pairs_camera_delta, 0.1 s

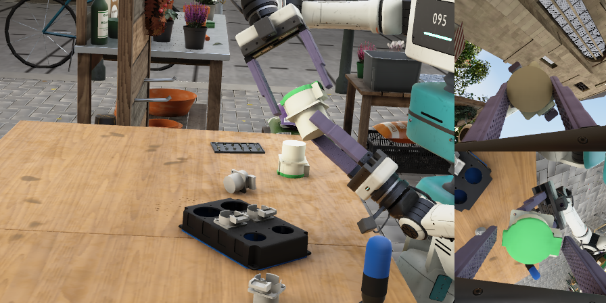R 139 -106 1438, 38 89 -25, 84 -45 -31, 100. L 164 -49 1422, -73 -67 16, 8 -31 -95, 60. Base. Camera 1363, 6 -96 -27

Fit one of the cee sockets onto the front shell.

R: position x=+0 y=-2 z=-1 grip=-40 | L: position x=-1 y=-2 z=-1 rotation rx=+0.2 ry=-0.1 rz=+0.2 grip=-10 | base forward=+0 left=+0 turn_left=+0.0
